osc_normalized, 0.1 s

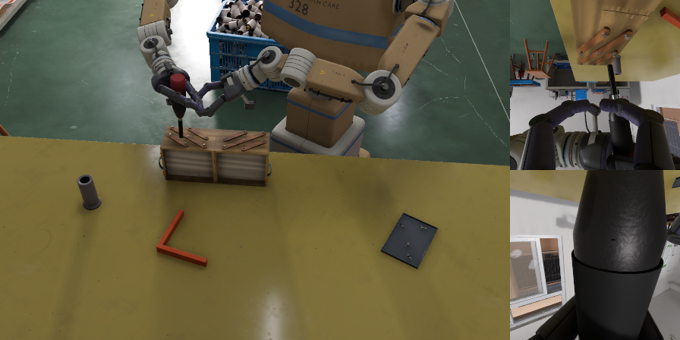R 596 -73 1065, 52 85 -6, -85 52 0, 0, tips 0 24 142, 0 31 157. L 497 -135 981, 55 -67 -50, 77 64 0, 11, tips 0 14 130, 0 -14 130. Base. Camera 1282 575 1781, -60 -39 -70, -56 83 1

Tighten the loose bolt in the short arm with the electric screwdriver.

[-0.006, 0.003, 0.002, 0.021, -0.008, -0.003, 1.00, 0.000, 0.000, 0.000, 0.000, 0.000, 0.000, 0.000, 0.000, 0.000, 0.000, 0.000, 0.000, 0.82, 0.000, 0.000, 0.000, 0.000, 0.000, 0.000, 0.000, 0.000, 0.000]
